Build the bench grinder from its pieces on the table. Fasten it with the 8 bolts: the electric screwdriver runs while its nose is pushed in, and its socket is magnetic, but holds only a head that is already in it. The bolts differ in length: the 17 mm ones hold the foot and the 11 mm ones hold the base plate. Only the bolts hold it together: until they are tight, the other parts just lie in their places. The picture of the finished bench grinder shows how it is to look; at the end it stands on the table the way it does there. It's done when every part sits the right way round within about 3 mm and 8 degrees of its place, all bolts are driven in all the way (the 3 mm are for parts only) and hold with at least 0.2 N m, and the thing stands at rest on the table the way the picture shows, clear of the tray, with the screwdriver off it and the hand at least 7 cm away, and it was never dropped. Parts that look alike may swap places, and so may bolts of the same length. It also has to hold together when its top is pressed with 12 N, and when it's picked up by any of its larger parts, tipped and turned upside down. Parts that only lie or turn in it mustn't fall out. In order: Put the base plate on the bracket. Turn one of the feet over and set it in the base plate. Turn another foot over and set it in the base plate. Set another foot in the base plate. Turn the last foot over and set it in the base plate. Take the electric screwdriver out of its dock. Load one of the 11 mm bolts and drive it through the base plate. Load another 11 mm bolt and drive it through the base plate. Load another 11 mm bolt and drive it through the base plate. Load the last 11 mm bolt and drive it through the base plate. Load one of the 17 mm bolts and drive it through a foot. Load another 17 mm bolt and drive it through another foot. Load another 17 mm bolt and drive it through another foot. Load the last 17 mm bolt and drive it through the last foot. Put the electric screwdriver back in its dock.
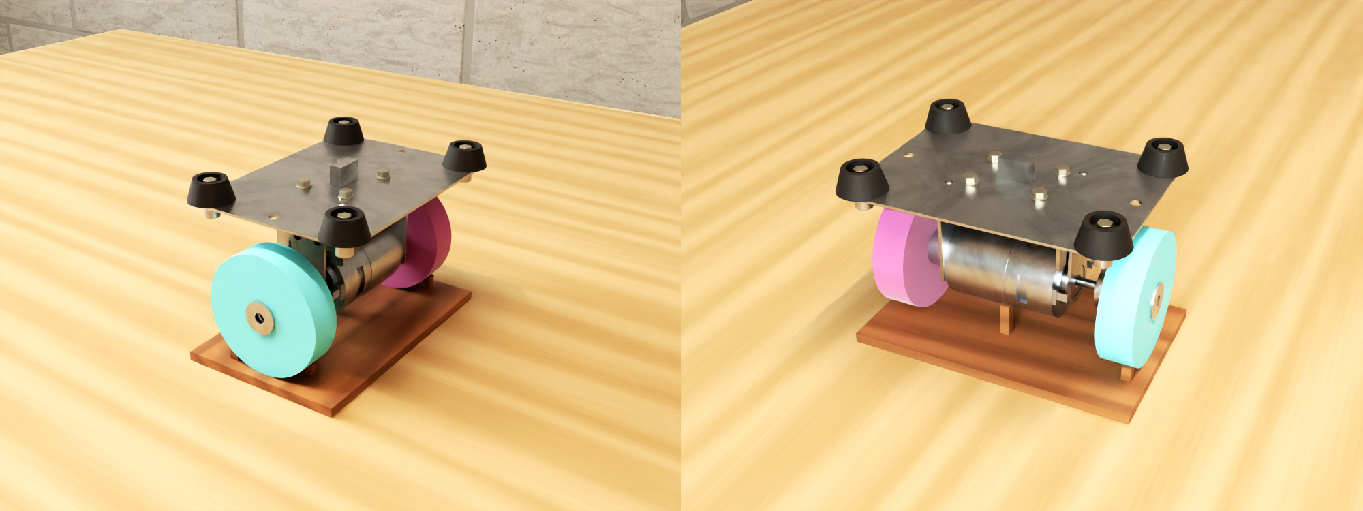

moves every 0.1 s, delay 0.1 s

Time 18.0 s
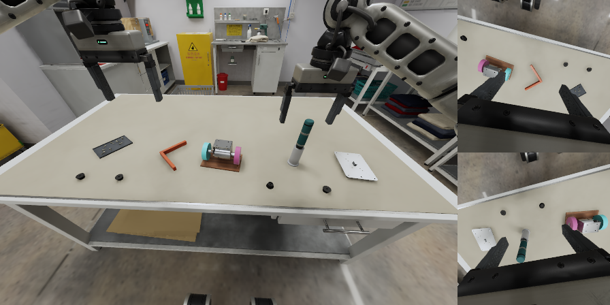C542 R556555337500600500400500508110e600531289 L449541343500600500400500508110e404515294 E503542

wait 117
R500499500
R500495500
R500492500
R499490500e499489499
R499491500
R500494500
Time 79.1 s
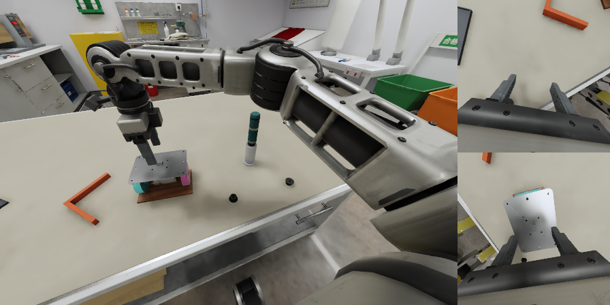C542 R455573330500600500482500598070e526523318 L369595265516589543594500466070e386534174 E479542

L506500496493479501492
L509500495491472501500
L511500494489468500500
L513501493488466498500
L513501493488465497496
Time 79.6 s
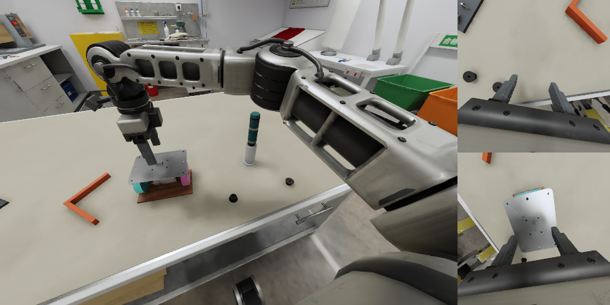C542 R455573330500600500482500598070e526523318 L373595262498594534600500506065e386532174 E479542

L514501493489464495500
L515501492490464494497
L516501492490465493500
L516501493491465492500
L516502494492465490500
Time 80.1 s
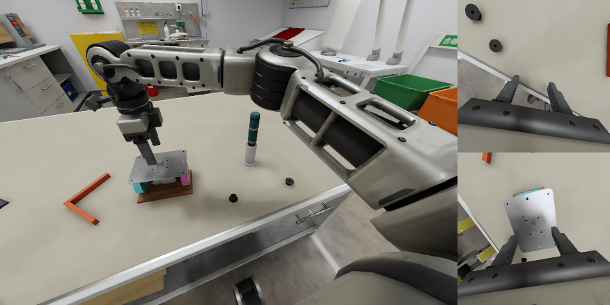C542 R455573330500600500482500598070e526523318 L381595258492599510576499566058e382532181 E479542

L517502494494465489496
L518502494495465489500e499504502
L519502495497465488500
L518503496498465488500
L518503497500465488495
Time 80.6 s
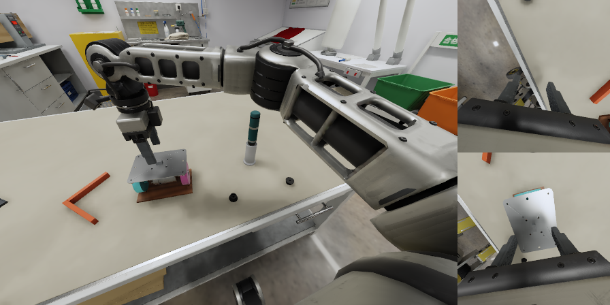C542 R455573330500600500482500598070e526522317 L390595255510599499520499598054e381533184 E479542

L518503498501465488500e508499484
L517502499503465488500
L516503500504466489500
L515504499505468490495e516497476
L512505500505473492500
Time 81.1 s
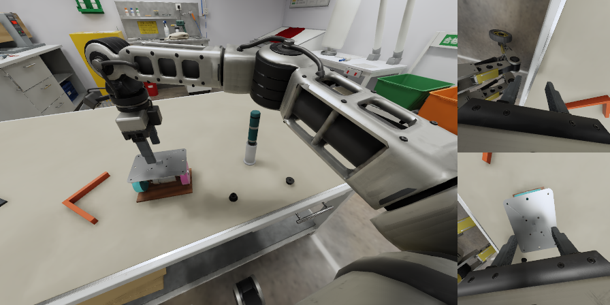C542 R455572330500600500482500598070e526522317 L398596254527595512462499593049e386531175 E479542

L508507500505479494500
L505511500503487496500
L502513500501494498496
L500513500
L499513499
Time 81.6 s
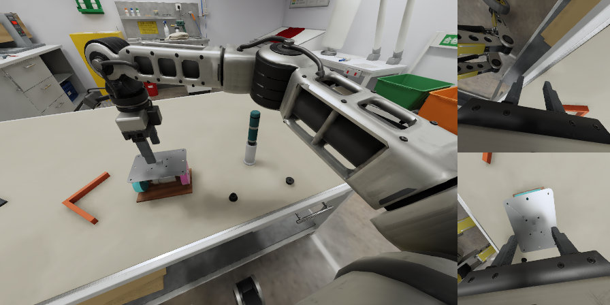C542 R455572330500600500482500598070e526522317 L403601253530590530429500571040e390529168 E479542

L500510500
L500506500500500500483
L500502500
L501501500500500501484
hold
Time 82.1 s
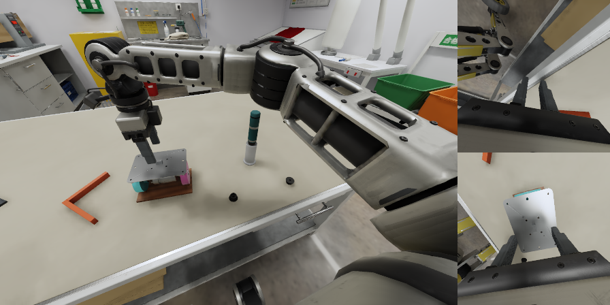C542 R455572330500600500482500598070e526522317 L403606253530590530429500571023e389529170 E479542

L500500500500501500495
L500500500
hold
hold
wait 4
L500500500500500500514
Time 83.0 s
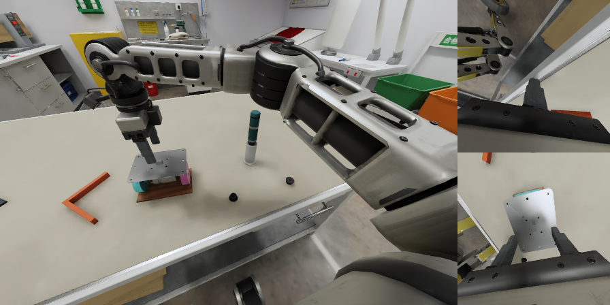C542 R455572330500600500482500598070e526522317 L403606253530591530430500571000e389529170 E479542

hold
hold
hold
L500500500500500500524
hold
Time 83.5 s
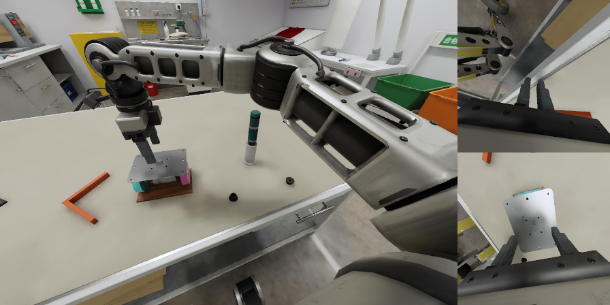C542 R455572330500600500482500598070e526522317 L403606253530591530430500571028e389529170 E479542

hold
hold
L500500500500500500508
L500499500
L500497500
L500492500
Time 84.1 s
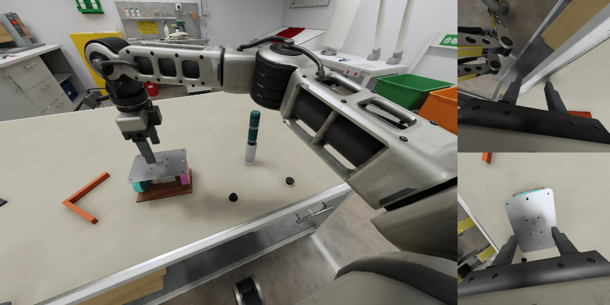C542 R455572330500600500482500598070e526522317 L403606253530591530430500571046e389529170 E479542

L500487500
L500485500
L500485500
L500488500
L500493501
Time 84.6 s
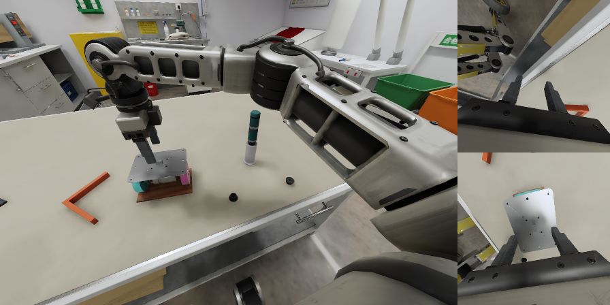C542 R455572330500600500482500598070e526522317 L403599253530591530430500571046e391529168 E479542

L500497501
hold
hold
hold
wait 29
L500500500501502501500
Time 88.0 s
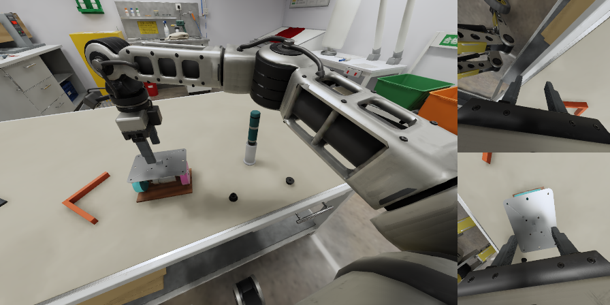C542 R455572330500600500482500598070e526522317 L403598253530591530430500571046e391529168 E479542

L500499500502506502505
L500497499504513504500
L499496499507520507500
L499495498510526509500e504504495
L499495498511531510500
